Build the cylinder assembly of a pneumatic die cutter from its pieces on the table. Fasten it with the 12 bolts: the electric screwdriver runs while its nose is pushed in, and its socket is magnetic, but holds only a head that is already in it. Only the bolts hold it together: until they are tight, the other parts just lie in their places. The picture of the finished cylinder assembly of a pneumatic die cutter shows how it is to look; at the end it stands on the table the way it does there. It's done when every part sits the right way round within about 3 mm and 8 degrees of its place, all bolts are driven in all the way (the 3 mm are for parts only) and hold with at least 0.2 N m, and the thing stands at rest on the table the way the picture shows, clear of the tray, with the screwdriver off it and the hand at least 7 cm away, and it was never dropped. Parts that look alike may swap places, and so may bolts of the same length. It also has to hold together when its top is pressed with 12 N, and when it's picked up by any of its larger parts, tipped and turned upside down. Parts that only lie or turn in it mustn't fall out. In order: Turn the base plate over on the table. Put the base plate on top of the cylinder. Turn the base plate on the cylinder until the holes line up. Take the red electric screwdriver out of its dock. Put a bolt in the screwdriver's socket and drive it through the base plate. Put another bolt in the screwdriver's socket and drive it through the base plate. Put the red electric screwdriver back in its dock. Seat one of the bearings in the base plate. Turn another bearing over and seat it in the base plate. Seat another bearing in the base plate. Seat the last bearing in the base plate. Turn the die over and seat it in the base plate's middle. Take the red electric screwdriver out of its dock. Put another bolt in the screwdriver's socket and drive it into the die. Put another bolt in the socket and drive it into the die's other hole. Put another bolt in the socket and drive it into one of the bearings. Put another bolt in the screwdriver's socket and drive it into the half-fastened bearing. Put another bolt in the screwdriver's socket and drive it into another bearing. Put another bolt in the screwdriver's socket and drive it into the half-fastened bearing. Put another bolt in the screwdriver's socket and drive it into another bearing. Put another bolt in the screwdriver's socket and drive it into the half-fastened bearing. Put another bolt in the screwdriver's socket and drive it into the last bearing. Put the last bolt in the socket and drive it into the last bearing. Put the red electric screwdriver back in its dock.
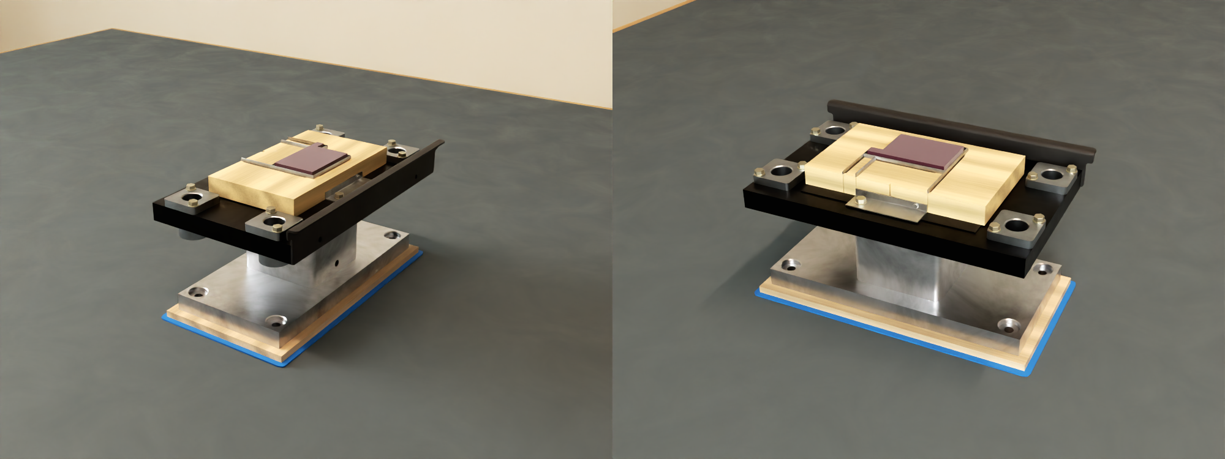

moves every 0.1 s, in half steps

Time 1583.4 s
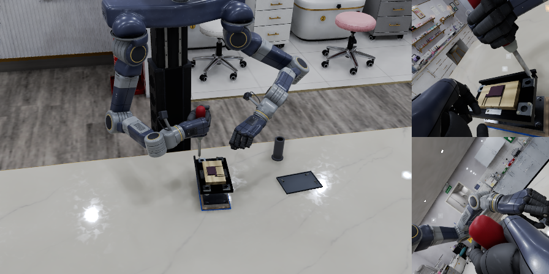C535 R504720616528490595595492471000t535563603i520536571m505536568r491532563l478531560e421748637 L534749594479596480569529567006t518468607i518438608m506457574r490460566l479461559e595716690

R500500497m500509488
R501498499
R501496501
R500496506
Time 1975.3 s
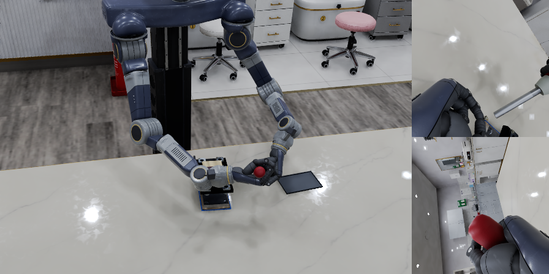C535 R557720545570439537568543441000t535562603i520536571m505536568r491532563l478531560e451735601 L548762570411524461455439565000t517460606i519448608m506455563r490457556l478458551e571739686

Rm500509488
Ri502510485r499512492
hold
hold
hold
Rm501509488
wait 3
Lt504485491
Rl499510488
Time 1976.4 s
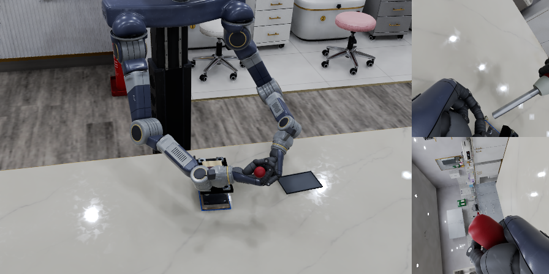C535 R557721545570439537568544441000t535562603i519536571m506536568r491533563l478531560e451735601 L548762570411524461455438565000t517460606i519448608m506455563r490457556l478458551e571739686

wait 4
Ri503510485m500508488
hold
hold
Li504516486
Rr498511491
hold
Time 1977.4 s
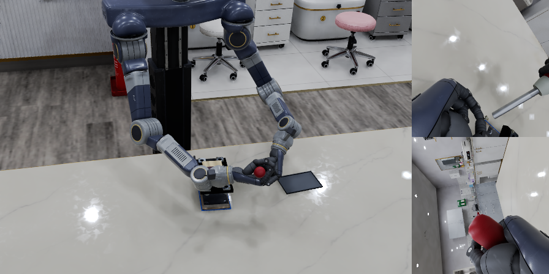C535 R557721545570439537568544441000t535562603i520536571m506536568r491532563l478531560e451735601 L548762570411524461455438565000t518460606i519448608m506455563r490457556l478458551e571739686

hold
Rl500511488
hold
hold
hold
Rm499509488r499511492
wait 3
Rm500509488 L497496500
L496492499
L496490499
L496490496
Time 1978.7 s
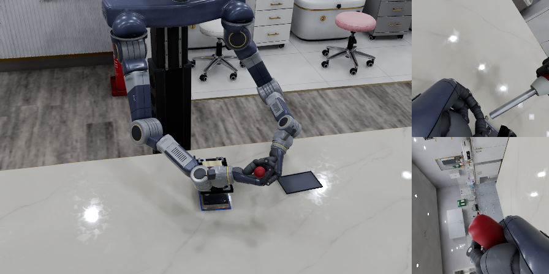C535 R557721545570439537568544441000t535562603i520536571m505536568r491532563l478531560e451735601 L548761570411524461455438565000t518460606i519448608m506455563r490457556l478458551e572739686

L496492496
L497494497
Rm501509488
L497496500
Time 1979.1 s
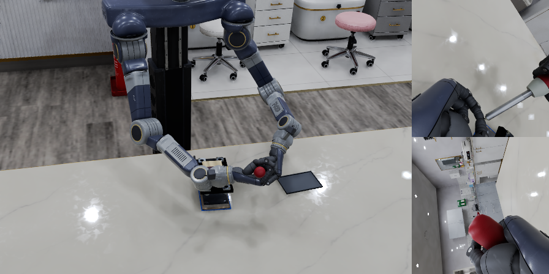C535 R557721545570439537568544441000t535562603i520536571m506536568r491532563l478531560e451735601 L547760569411524461455438565000t518460606i519448608m506455563r490457556l478458551e572738685

L497496500
Rr499511492 Lt502485491
L499498501
hold
hold
Rm500509488
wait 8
Rl499510488
Lt502485492
Rm499509488
hold
Li504517485
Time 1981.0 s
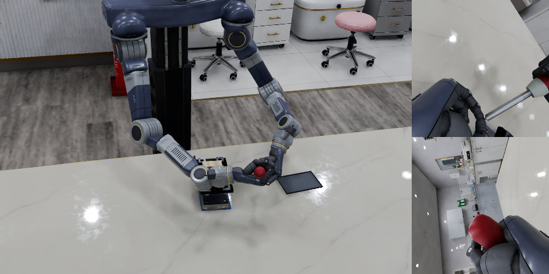C535 R557721545570439537568544441000t535562603i520536571m505536568r491532563l478531560e451735601 L547760569411524461455439565000t518460607i519448608m506455563r490457556l478458551e572738685

hold
hold
hold
Rm500509488
hold
hold
hold
Rm501509488
Rl500511488
hold
hold
hold
Rr499511491
hold
hold
Rm500509489
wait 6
Rm499509488 Lt502487493i504516487
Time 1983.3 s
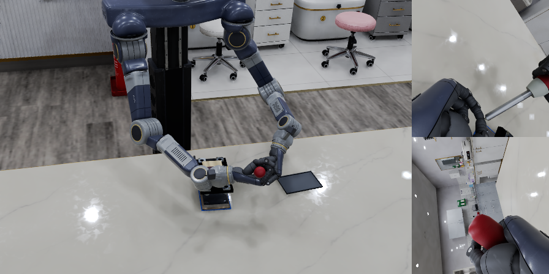C535 R557721545570439537568544441000t535562603i520536571m506536568r491532563l478531560e451735601 L547760569411524461455439565000t518460607i519448608m506455563r490457556l478458551e572738685

Rr499512492 Lt501494497i502508494
Lt500501500i500499500
Lt500502500i500498500
Lt500503500i500497500
